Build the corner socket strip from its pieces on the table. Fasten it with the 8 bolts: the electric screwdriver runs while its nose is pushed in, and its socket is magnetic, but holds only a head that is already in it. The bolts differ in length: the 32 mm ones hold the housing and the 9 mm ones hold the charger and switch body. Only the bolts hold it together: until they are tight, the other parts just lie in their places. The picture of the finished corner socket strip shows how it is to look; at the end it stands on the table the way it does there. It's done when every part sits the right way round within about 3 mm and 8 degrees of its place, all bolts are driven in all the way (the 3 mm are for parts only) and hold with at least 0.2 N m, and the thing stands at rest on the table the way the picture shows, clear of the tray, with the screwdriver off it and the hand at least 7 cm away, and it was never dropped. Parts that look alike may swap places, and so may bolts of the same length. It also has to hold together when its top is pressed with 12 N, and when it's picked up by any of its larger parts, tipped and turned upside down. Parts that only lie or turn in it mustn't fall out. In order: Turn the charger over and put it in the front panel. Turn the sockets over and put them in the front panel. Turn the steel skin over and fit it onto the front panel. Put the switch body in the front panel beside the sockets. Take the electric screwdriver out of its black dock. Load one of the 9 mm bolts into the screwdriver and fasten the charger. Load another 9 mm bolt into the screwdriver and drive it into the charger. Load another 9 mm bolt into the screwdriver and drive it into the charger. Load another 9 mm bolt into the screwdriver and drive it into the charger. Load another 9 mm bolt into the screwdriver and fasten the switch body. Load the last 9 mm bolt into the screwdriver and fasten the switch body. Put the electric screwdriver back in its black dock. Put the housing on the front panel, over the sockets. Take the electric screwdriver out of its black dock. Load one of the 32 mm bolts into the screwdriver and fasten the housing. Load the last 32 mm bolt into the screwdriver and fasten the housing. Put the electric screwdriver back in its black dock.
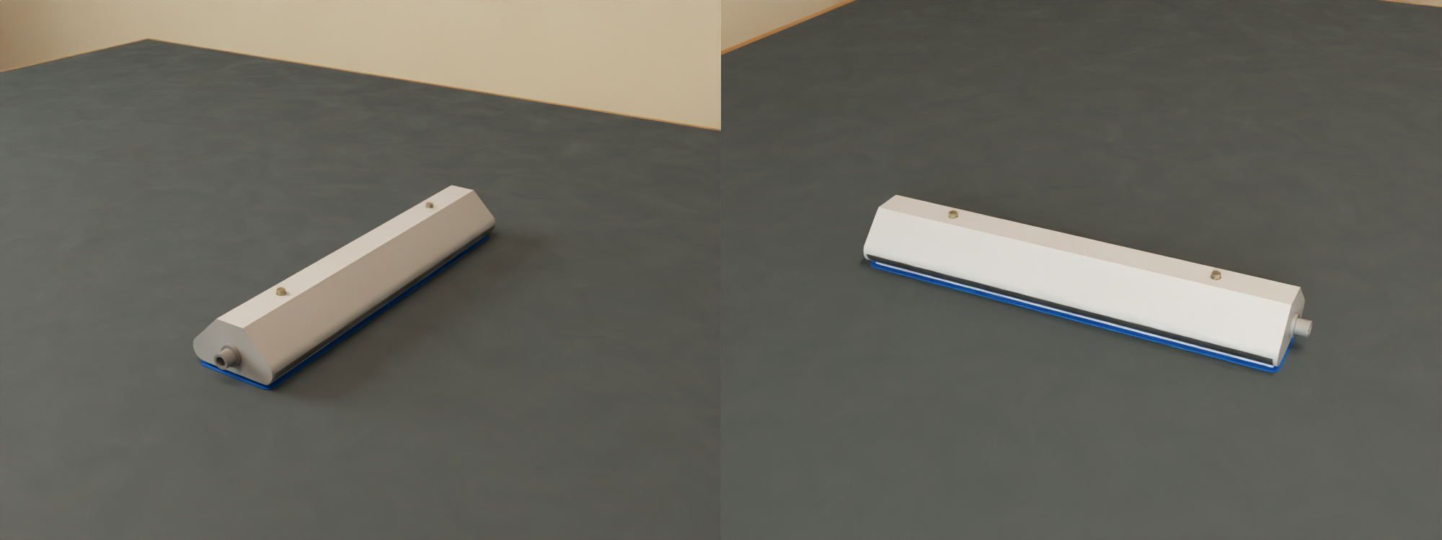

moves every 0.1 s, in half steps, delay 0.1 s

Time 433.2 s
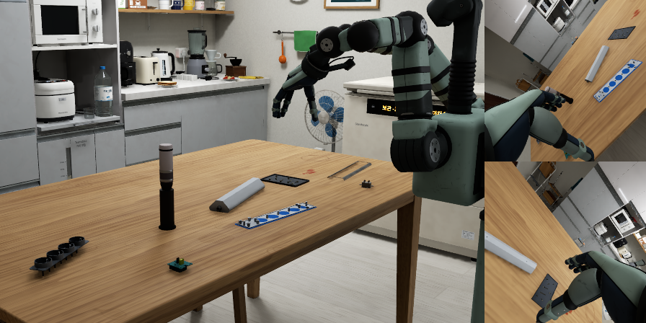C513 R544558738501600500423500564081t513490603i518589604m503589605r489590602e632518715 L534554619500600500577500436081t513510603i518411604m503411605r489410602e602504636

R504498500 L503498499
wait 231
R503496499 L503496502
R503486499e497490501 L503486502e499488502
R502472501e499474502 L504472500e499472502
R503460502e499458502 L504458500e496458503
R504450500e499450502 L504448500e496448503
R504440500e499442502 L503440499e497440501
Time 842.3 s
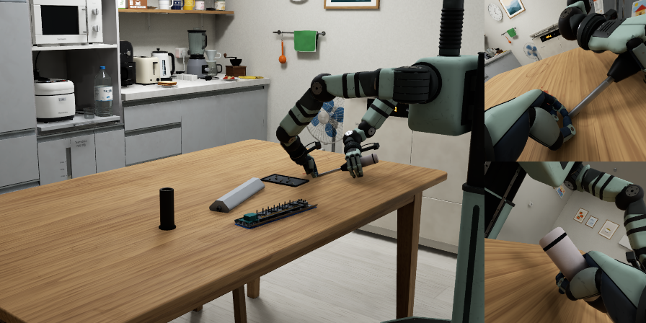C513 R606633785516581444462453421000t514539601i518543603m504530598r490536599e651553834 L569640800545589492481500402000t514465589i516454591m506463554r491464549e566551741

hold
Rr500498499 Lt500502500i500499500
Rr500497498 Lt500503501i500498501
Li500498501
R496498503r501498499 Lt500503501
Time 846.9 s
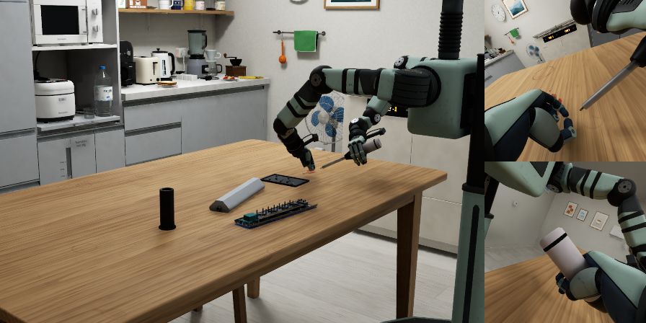C513 R607618777520577440445458428000t513540601i518543603m504530598r490537599e655542837 L566632799544589493484500401000t514469590i516451591m506463558r491466552e566544740

R460436461492526477500 L484442475501484503500t500501500m500500503
R459436463490526476500 L486444472500486504500
R457438462489526478500 L489446471500486504500
R455440466488526480500 L487448465500486504500m500500501
R455442466487526481500 L485452462500486504500
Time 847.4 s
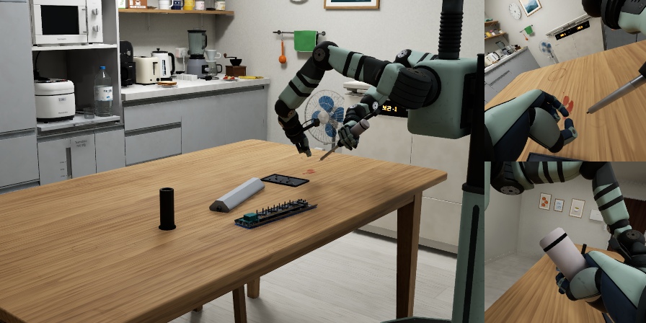C513 R596601767520567429422467447000t513540601i518543603m504530598r490537599e656536837 L561617793542591499498501400000t515470590i516451592m506463562r491466555e567525738

R453444469486526481500 L483460456500486504500e500450484
R454448472483526481500e491506500 L484466452499486502500t500502501i499499500
R453454474482526483500 L480474445499486502500
R452462475481528485500 L479482443500486504500
R454460476482528487500 L477486443500486504500
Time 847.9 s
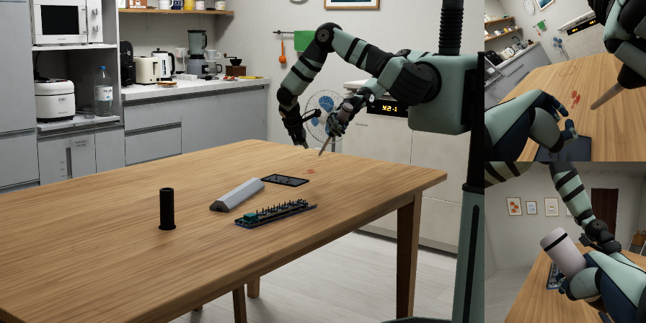C513 R583588759513552416407477471000t513540601i518543603m504530598r490537599e654536837 L556609781539592504511500401002t514471591i515450592m506463562r491466555e568511732

R455464477480526487500 L474492444498486503500
R457468483479526488500 L475498442498486503500
R458474488478526490500 L475502442500486504500
R461476492477526492500 L477504443500486504500
R465480492477526492500 L477504443498486503500
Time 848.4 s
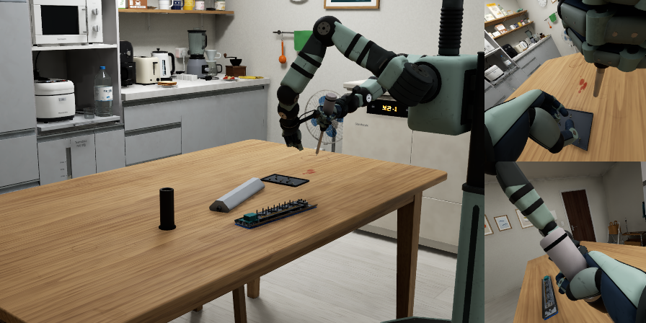C513 R570579754497534406401485498000t513540601i518543603m504530598r490537599e651540835 L549608766534593509524500403003t514472591i515450592m506463562r491466555e566506725

R468480496478528494500 L477500443498486503500
R470484497477528496500 L478498444499486502500
R473490499476526498500 L481498448499486502500
R477494501478526499500 L483502453498488503500
R482498504479524500500 L484502459498490503500
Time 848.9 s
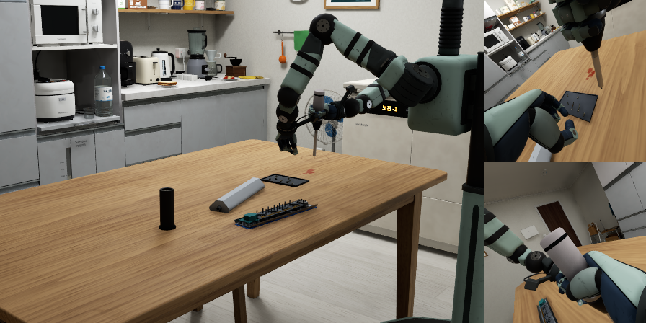C513 R560575753475513404403493524000t513540601i518543603m504530598r490537599e648548833 L543608752531594512536500407003t514472591i515450592m506463562r491466555e562505717

R489504503481520501500 L487500465499492502500
R495516497488512500500 L490498474499494502500
R499522493495506502500 L494498483499496502500
R503514495 L499498490
R504504497
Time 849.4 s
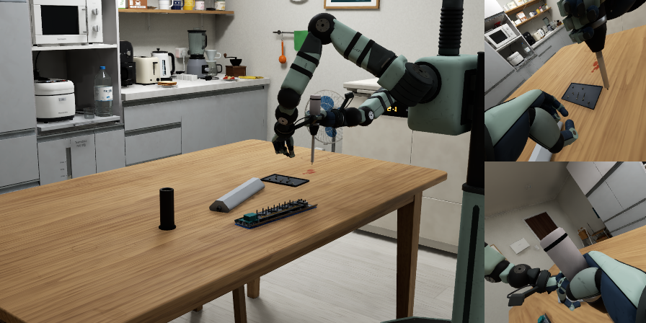C513 R557578753463501407407497537000t513540601i518543603m504530598r490537599e647558830 L539609744529595513542500409003t514472591i515450592m506463562r491466555e561504712

R504498500503500499500
hold
hold
hold
B500501500
B498506500
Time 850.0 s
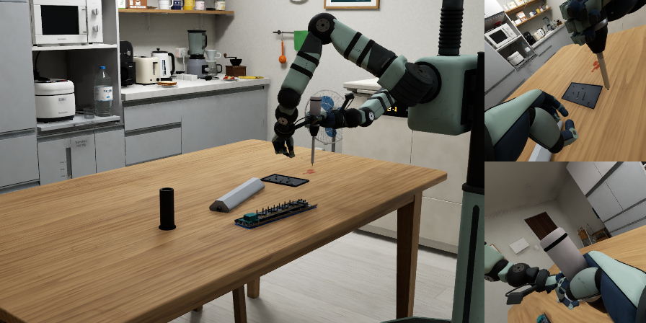C513 R557579753463502407407496537000t513540601i518543603m504530598r490537599e647558830 L539609744529595513542500409003t514472591i515450592m506463562r491466555e561504712

B496514500
B494523500
B492532500
R498498492 B490539500
B489546500
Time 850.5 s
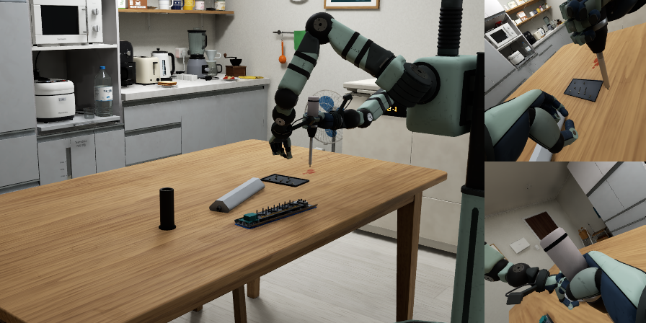C513 R554578745463501407407496537000t513540601i518543603m504530598r490537599e643558822 L536608736528595513542500409003t514472591i515450592m506463562r491466555e557504704

B487551501
B486556500
B485560500
B484564500
B483566501
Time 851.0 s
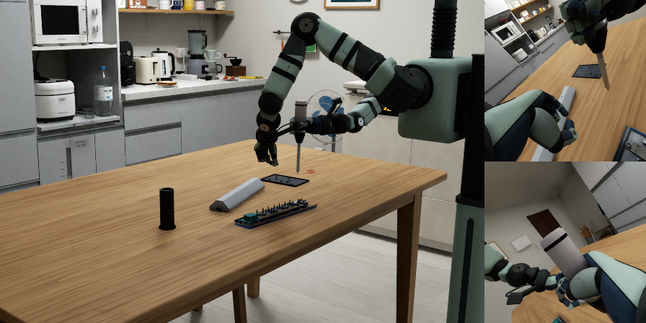C513 R541578719463501407407496537000t513540601i518543603m504530598r490537599e630558796 L523609710528595513542500409003t514472591i515450592m506463562r491466555e544504678

B483566501
B483566500
B484564500
B485561500
Rr500499499 B485557500
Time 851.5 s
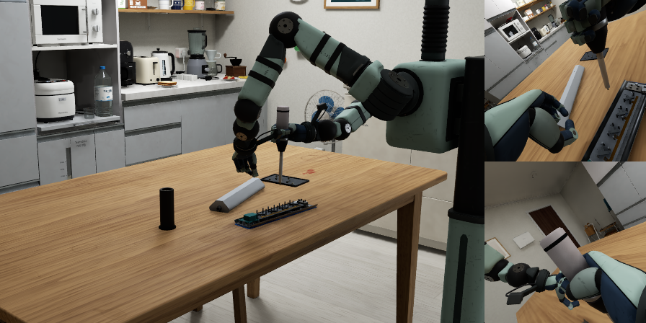C513 R524579686463502407407496537000t513540601i518543603m504530598r490537599e614558764 L507609677529595513542500409003t514472591i515450592m506463562r491466555e528504645

B486552500
B488546500
Rr500499500 B490540501
B492533500
B494524500
